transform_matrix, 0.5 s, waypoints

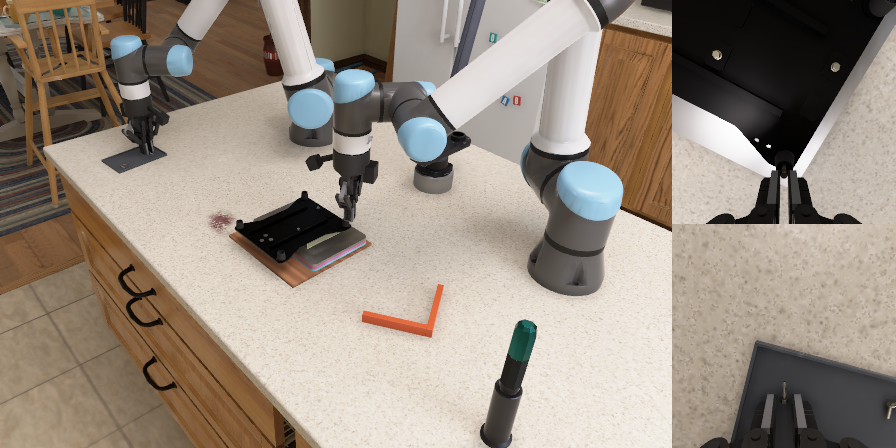R 496 -625 29, -1 0 -100, 93 36 -1, 12. L 341 56 92, 0 0 -100, -87 -50 0, 6. Camera 1036 817 761, -54 -62 -57, -76 65 1
right matrix: -0.362 0.932 -0.011 0.496 0.932 0.362 -0.003 -0.625 0.001 -0.011 -1.000 0.029; gripper: 0.012
left matrix: 0.498 -0.867 -0.002 0.341 -0.867 -0.498 -0.003 0.056 0.001 0.003 -1.000 0.092; gripper: 0.006

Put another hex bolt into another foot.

right matrix: -0.362 0.932 -0.008 0.491 0.932 0.362 -0.005 -0.611 -0.001 -0.009 -1.000 0.048; gripper: 0.011
left matrix: 0.499 -0.867 -0.001 0.340 -0.867 -0.499 -0.003 0.056 0.002 0.002 -1.000 0.090; gripper: 0.000
